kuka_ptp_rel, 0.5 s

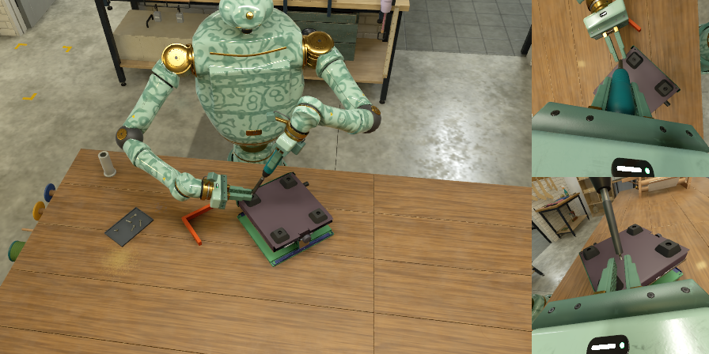R joints 51 42 -62 95 -68 53 -92, 473 -42 172, 1 96 -29, 100 -1 1, 15. L joints 75 26 -49 105 126 -119 -16, 472 49 314, 2 -48 -88, -81 51 -30, 31. Torso joints 318. Base. Camera 1527 -39 1385, -68 4 -73, 9 100 -3

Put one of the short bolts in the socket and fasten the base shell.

R: PTP_REL {A1 2.24, A2 12.02, A3 -0.30, A4 2.33, A5 -1.95, A6 8.56, A7 -1.35}
L: PTP_REL {A1 9.41, A2 -7.42, A3 -10.87, A4 -1.95, A5 3.37, A6 -5.88, A7 11.25}
L: GRIP(21.4)
